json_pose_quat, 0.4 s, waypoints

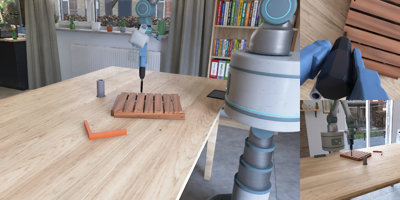R 570 41 186, 4 2 -100, -38 92 1, 29. Base. Camera 65 1122 405, 37 -87 -32, -92 -40 3
{"arm": {"position": [0.570, 0.041, 0.186], "rotation": [0.022, -0.194, 0.981, 0.007], "gripper": 0.029}, "base": [0.000, 0.000, 0.000]}

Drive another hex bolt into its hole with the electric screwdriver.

{"arm": {"position": [0.571, 0.041, 0.187], "rotation": [0.022, -0.193, 0.981, 0.006], "gripper": 0.000}}
